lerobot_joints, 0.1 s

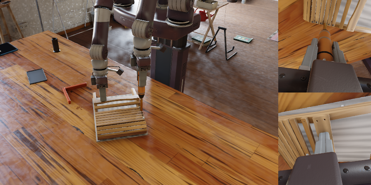R joints -32 56 40 50 6 26 63, 476 83 93, 9 12 -99, -60 -79 -15, 0. L joints 11 24 29 103 0 24 -48, 409 259 236, 0 0 -100, -59 -80 0, 30. Torso joints 819. Base. Camera 1099 860 825, -61 -54 -58, -67 75 0
{"right_j1.pos": -31.8, "right_j2.pos": 56.0, "right_j3.pos": 40.2, "right_j4.pos": 50.0, "right_j5.pos": 6.4, "right_j6.pos": 26.3, "right_j7.pos": 62.9, "right_grip.pos": 0, "left_j1.pos": 11.4, "left_j2.pos": 24.2, "left_j3.pos": 29.1, "left_j4.pos": 102.9, "left_j5.pos": 0.5, "left_j6.pos": 23.5, "left_j7.pos": -48.4, "left_grip.pos": 32, "t1.pos": 818.8, "forward.pos": 0.0, "left.pos": 0.0, "turn_left.pos": 0.0}

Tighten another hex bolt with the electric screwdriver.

{"right_j1.pos": -31.8, "right_j2.pos": 56.4, "right_j3.pos": 40.1, "right_j4.pos": 49.7, "right_j5.pos": 6.3, "right_j6.pos": 26.3, "right_j7.pos": 63.0, "right_grip.pos": 0, "left_j1.pos": 11.5, "left_j2.pos": 24.7, "left_j3.pos": 29.4, "left_j4.pos": 102.8, "left_j5.pos": 0.6, "left_j6.pos": 22.8, "left_j7.pos": -48.5, "left_grip.pos": 21, "t1.pos": 818.4, "forward.pos": -0.1, "left.pos": 0.2, "turn_left.pos": 0.0}
